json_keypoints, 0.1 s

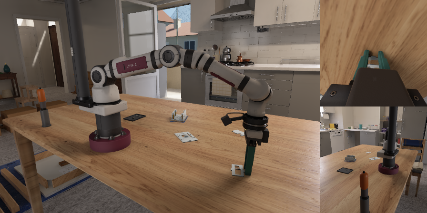R 117 -529 12, -2 5 -100, -92 -39 0, 23. Camera -507 -701 372, 74 62 -25, 63 -77 -3
{"arm": {"points": [119.5, -535.5, 132.2, 136.5, -521.3, 12.4, 97.2, -537.7, 12.5]}}

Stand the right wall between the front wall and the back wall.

{"arm": {"points": [117.9, -532.1, 131.2, 132.5, -518.4, 11.4, 97.8, -532.9, 11.4]}}
